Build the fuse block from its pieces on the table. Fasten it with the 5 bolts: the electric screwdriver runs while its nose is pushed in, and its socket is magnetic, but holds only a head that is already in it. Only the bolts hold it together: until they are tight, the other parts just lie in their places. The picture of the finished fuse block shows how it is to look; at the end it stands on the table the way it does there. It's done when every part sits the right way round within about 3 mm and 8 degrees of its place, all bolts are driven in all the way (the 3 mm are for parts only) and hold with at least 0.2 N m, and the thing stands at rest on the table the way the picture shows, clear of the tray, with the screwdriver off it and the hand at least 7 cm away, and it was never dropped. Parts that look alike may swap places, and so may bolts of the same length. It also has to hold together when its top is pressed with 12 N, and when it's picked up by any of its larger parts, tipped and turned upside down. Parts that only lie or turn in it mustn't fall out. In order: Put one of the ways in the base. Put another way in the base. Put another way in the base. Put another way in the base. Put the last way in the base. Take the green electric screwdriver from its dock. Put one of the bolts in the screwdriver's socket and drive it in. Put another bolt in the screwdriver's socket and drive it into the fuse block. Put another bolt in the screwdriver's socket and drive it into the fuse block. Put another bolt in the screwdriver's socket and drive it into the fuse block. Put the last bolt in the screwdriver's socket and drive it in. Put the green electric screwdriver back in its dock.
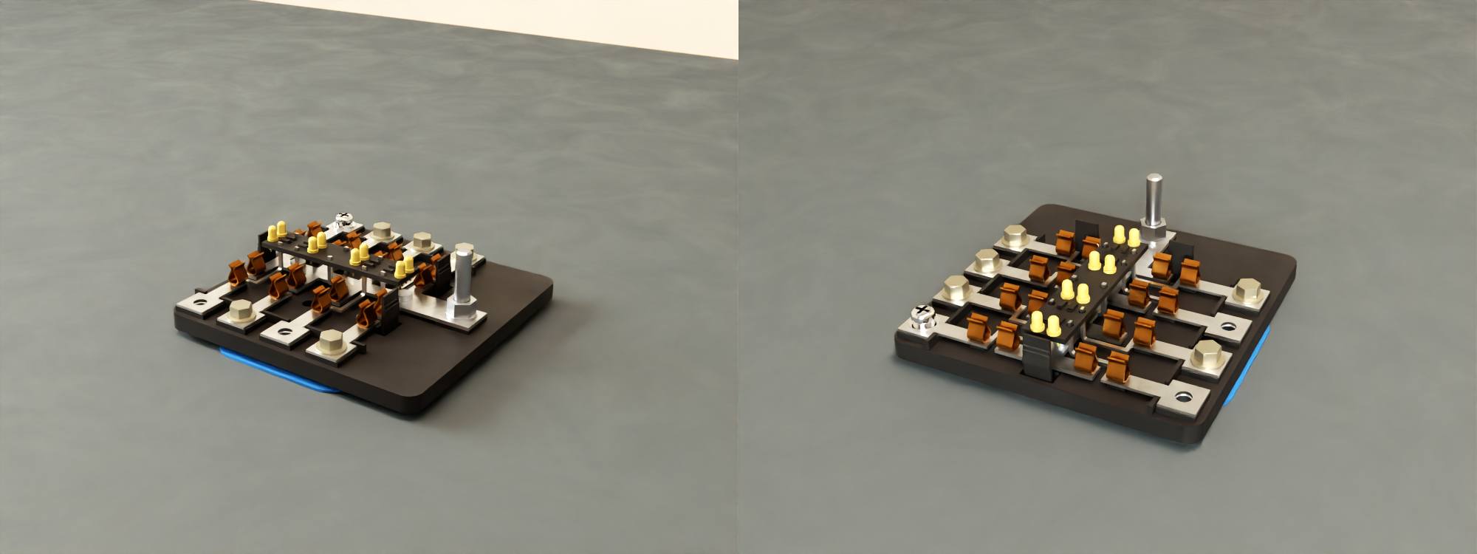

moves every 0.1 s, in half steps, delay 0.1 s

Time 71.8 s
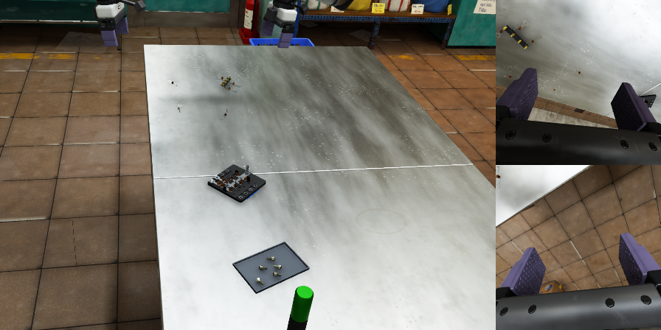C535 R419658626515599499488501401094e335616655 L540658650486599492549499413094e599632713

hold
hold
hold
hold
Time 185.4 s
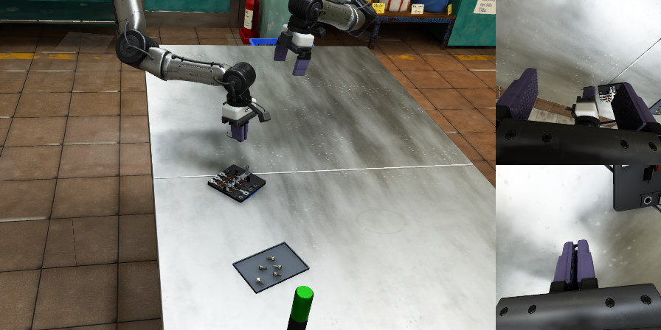C535 R517700559509599494441501420004e440655594 L550659597486599492549500413094e608638657

R503500502 B556499500
B548499500
B539500500
B529500500
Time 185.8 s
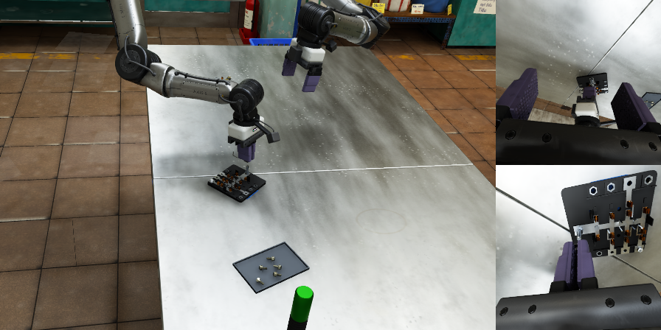C535 R522700537509599494441501420004e445655573 L554659575486599492549500413094e612638637

B518500500
hold
hold
hold
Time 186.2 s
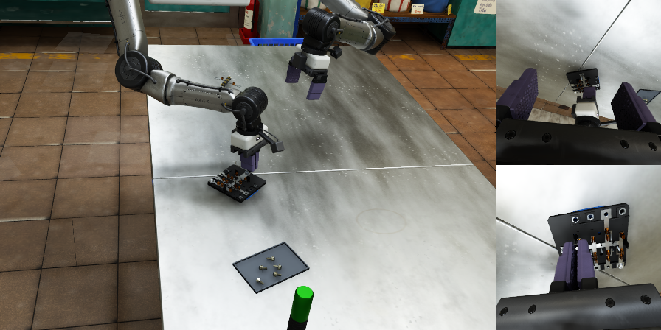C535 R523700530509599494441501420004e446655569 L556659569487599492549500413094e613638632

hold
hold
hold
hold
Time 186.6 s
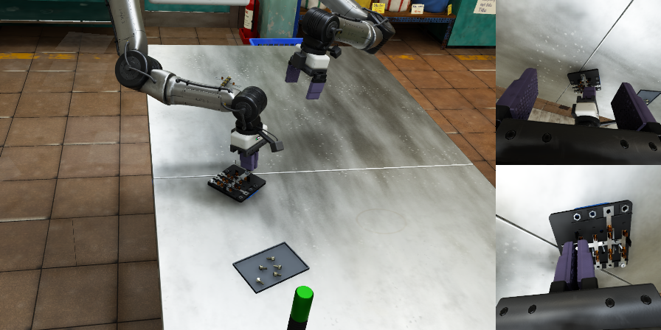C535 R523700531509599494441501420004e445655569 L556659570487599492549500413094e613638633

hold
hold
hold
hold
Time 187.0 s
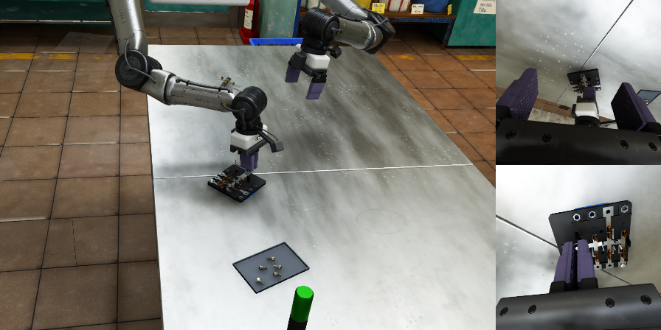C535 R523700531509599495441501420004e445655569 L556659570487599492549500413094e613638633

hold
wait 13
R506506495
R520522482500502500500
R530534475500504500500
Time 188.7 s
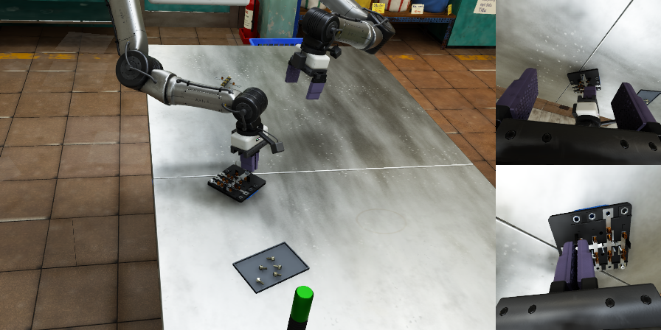C535 R524701530509599495440501420004e446655569 L556659570487599492549500413094e613638633

R527536480
R512530489500502500500
R502524497
R498518499
